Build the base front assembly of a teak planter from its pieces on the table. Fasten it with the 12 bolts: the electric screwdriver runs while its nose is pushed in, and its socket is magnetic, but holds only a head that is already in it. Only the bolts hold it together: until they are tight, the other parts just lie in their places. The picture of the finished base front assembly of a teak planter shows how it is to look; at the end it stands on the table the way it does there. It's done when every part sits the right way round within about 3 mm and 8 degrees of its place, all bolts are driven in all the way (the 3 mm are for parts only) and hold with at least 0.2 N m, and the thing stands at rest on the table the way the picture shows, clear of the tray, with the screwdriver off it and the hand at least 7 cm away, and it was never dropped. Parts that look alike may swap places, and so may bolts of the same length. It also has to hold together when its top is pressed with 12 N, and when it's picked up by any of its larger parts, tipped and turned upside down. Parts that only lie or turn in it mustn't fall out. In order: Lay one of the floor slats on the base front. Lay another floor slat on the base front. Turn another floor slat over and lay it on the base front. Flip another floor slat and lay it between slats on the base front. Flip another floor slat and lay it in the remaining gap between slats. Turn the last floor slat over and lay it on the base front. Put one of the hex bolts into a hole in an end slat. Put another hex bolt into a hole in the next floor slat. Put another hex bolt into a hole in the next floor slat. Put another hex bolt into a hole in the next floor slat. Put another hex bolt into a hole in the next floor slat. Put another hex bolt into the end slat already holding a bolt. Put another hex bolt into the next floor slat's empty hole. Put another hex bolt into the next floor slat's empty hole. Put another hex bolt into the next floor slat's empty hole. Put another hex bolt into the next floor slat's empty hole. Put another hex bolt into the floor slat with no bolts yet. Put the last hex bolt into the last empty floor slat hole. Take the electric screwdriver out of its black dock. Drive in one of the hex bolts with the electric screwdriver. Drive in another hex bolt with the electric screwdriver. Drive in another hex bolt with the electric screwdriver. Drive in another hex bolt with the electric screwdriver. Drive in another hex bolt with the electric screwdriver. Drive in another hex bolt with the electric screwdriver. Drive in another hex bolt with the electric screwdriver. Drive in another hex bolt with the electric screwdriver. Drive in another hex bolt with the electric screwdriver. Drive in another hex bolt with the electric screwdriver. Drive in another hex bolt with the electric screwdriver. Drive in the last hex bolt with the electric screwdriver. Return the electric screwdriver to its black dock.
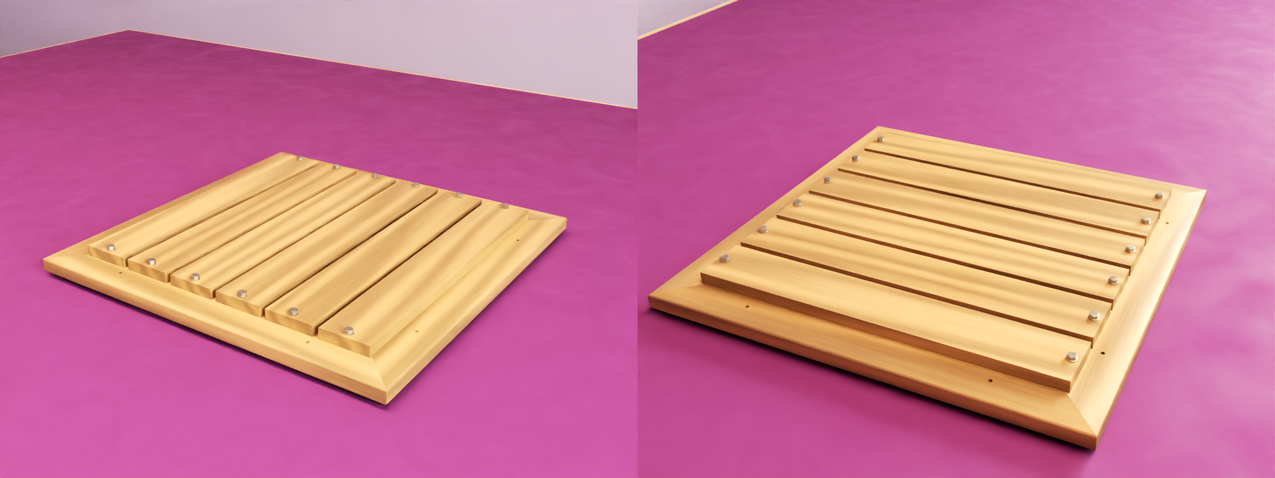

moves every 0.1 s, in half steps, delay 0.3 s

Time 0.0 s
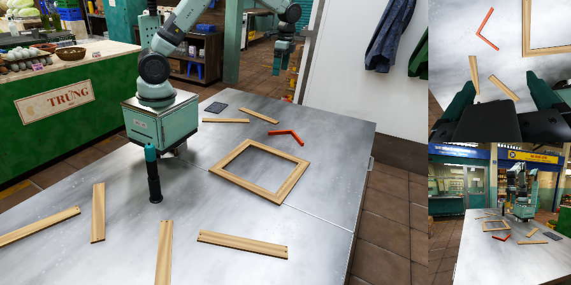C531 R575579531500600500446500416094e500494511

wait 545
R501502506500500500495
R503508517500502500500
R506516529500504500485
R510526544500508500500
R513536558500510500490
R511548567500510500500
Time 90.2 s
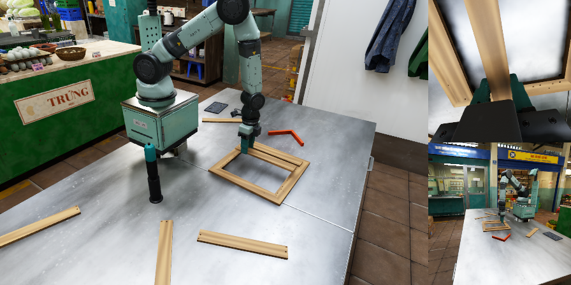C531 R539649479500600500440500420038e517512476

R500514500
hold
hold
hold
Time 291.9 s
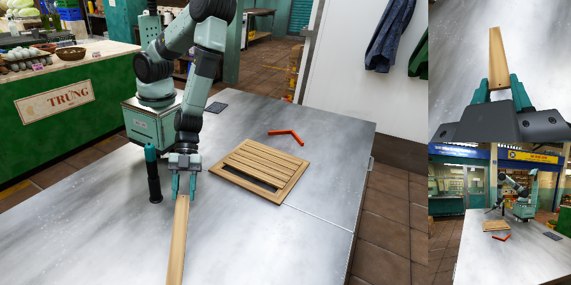C531 R481633388497576435400500504038e500511446

R502542511538500498500
R503544510538500498500
R500548510538500498500
R499550509537500497500
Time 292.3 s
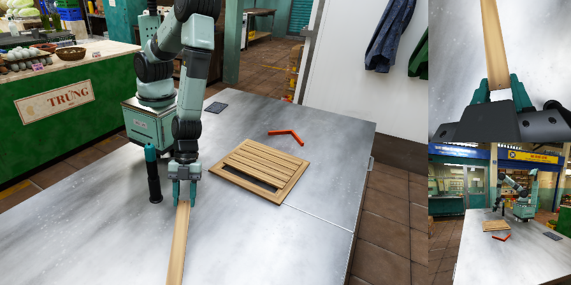C531 R481642391498591459400500504039e490510438

R499550509534502497500
R500544507528502498500
R500538507521500498500
R501528506514500498515
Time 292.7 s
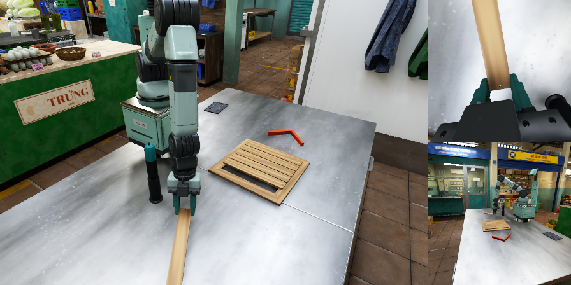C531 R481652393500599486400500504039e478515426

R502514501
hold
hold
hold
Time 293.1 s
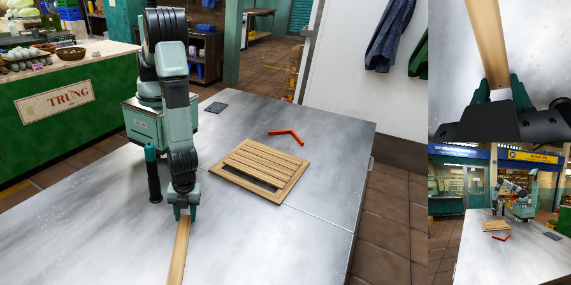C531 R482659394501600499400501505043e472523419

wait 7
R500500500500500500503
R500500490
R499500477502500501495
R497498466
R495494459499500502491
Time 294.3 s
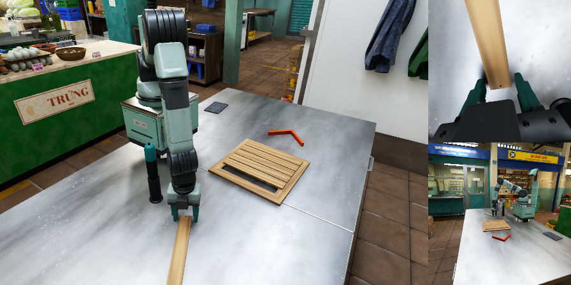C531 R482660394501600500400501505055e471524418

R495496465
R497500476
R499500487
hold
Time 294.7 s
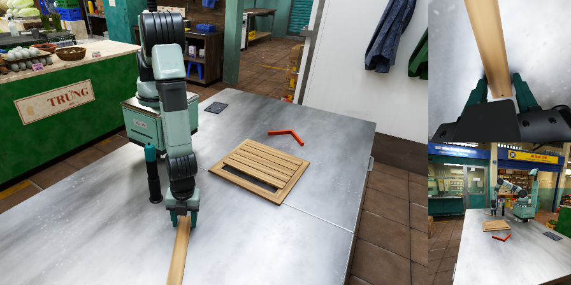C531 R481659387500600500400500505048e470525417

hold
R500500500500500500460
R500500500500500500460
R500500500500500500460
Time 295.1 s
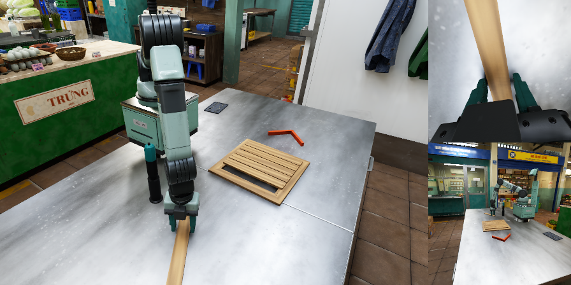C531 R481659384500600500400500505048e469526416

hold
R500500500500500500490
R500500500500500500490
R500500500500500500490
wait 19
R500486500
R499468502500498500500
R503448507500494500500
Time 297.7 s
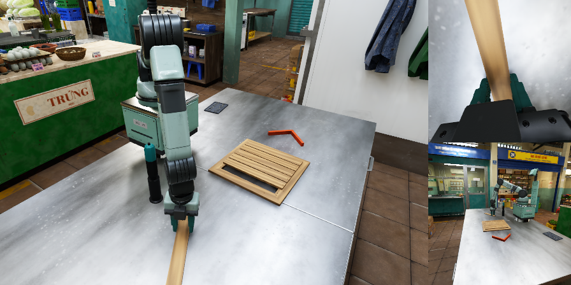C531 R481659384500600500400500505038e469526416

R508432516500488500500
R523440541500480500500
R540460565500472500500
R550478582500468500500
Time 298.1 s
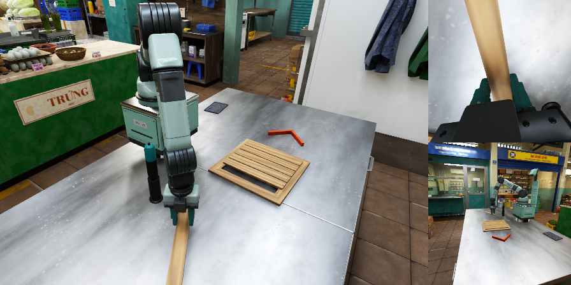C531 R481650385500600500400500501038e468521419

R552486589502466501500
R552492593502464501500
R553494591500466500500
R552494589501466498500
